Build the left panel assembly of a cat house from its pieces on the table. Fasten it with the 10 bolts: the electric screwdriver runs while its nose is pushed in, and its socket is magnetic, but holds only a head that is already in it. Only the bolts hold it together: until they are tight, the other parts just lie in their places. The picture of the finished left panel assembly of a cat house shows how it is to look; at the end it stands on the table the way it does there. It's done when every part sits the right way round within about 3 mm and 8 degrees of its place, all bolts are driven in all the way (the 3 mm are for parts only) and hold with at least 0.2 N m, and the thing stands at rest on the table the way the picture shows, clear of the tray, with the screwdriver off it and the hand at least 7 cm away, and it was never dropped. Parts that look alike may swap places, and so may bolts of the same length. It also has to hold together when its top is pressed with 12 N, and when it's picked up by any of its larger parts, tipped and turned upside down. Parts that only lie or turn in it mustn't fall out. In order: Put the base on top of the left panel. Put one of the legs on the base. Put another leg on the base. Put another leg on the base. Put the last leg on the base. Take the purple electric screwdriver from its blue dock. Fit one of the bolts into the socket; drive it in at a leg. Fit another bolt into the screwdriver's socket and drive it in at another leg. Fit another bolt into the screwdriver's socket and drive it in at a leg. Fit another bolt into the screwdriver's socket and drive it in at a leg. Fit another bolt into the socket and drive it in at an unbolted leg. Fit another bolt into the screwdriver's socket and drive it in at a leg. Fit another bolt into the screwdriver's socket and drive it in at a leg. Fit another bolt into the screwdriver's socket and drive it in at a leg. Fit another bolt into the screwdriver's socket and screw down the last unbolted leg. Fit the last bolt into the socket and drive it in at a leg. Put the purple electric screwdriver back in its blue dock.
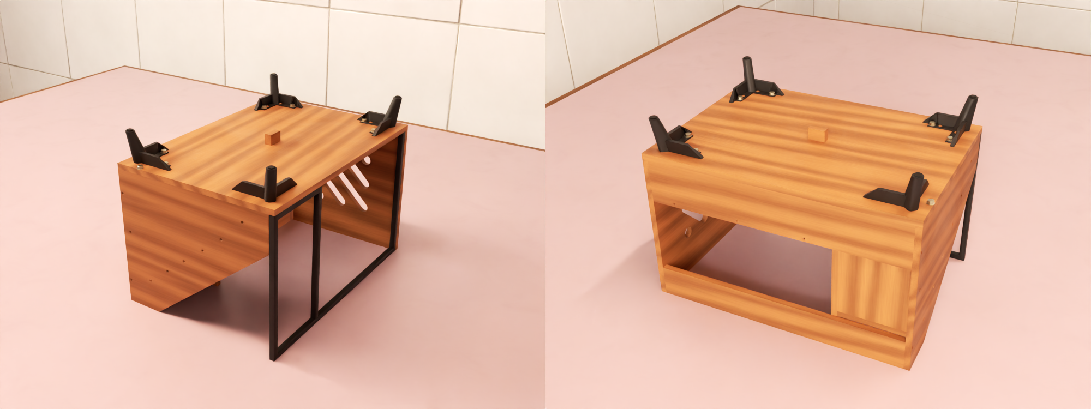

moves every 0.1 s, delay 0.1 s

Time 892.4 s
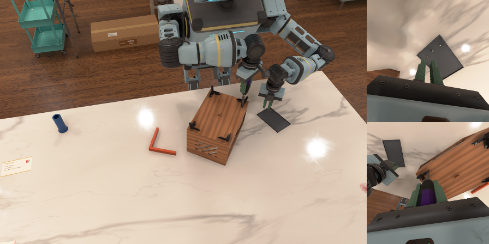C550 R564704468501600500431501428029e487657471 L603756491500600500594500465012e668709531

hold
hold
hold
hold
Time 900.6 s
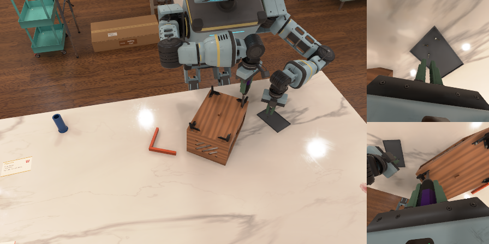C550 R564704468502600500431501428029e486657471 L606760485500600500593500463006e668710531

L500500499500500500503
hold
hold
hold
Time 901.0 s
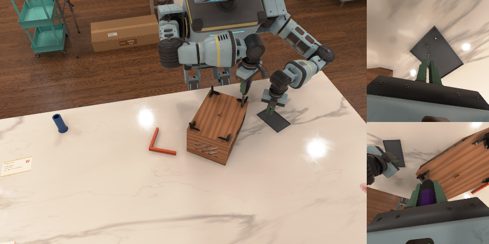C550 R564704468502600500431501428029e486657471 L606760485500600500593500463008e668710531

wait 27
L500502499
L500505499
L500509499500499500500
L500513499
L500515499500498500500
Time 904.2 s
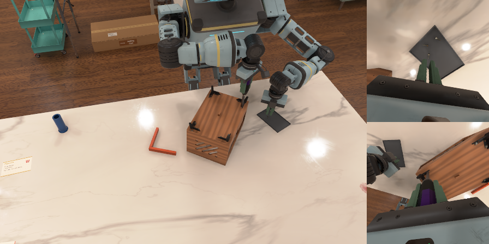C550 R564704468502600500431501428029e486657471 L606763485500600500593500464008e667711532

L501516500
L501514500500499500500
L500511500
L499507499
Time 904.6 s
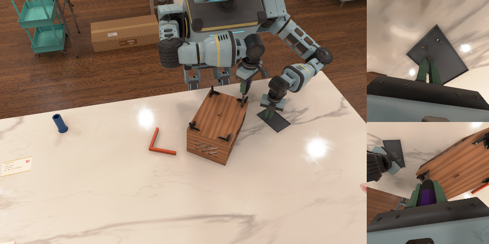C550 R564704468502600500431501428029e486657471 L606768485500600500594500466008e667713533

L500504499
hold
hold
L500501499500500500497
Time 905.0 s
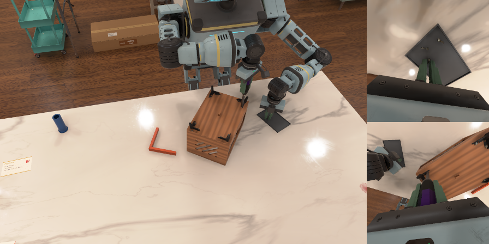C550 R564704468502600500431501428029e486657471 L606770485500600500594500466008e667714533

hold
hold
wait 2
L500501500500500500496
hold
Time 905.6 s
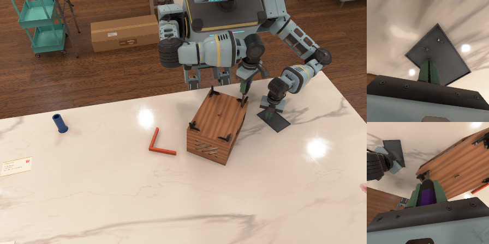C550 R564704468502600500431501428029e486657471 L606770485500600500594500466002e667714533

hold
L500501499500500500508
hold
hold
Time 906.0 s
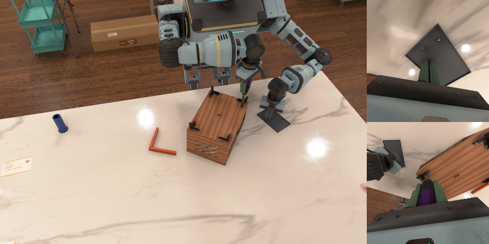C550 R564704468502600500431501428029e486657471 L606770485500600500594500466002e667714533

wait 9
L500499499
L500495499
L499491499500499501500
L498488500501497502500
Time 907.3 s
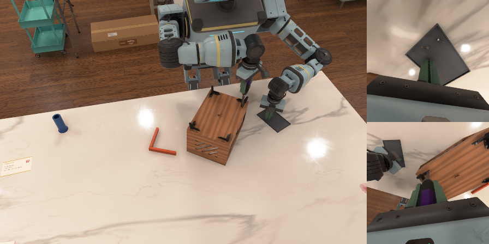C550 R564704468502600500431501428029e486657471 L606769485500600500594500466002e667714533

L495485501502493505500
L491482503503487510500
L487481504504480516500e508497510
L482480505507475521500
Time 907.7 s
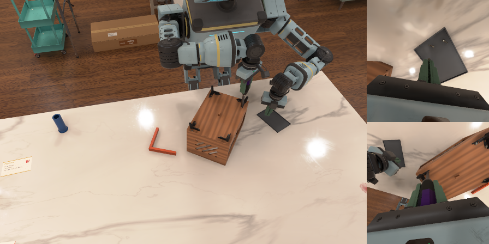C550 R564704468502600500431501428029e486657471 L602761486485599502598515485002e669712535

L479479505510471523500
L478477506513470524500
L478475506516471525500
L478475506518472525500
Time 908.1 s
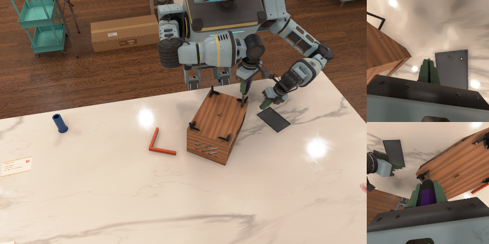C550 R564704468502600500431501428029e486657471 L593751488450586505583546531002e672714542

L478475506521474525500
L478474507524476525500
L479475507526479524500
L479475507528481524500e500508513
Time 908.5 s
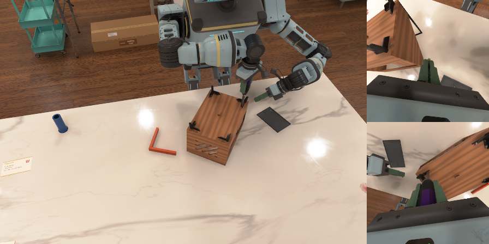C550 R564704468502600500431501428029e486657471 L585741491424564507550552569002e673717547

L479473506530484524500
L480472505531486524500
L482475505530489522500
R500505500 L485478504527492520500
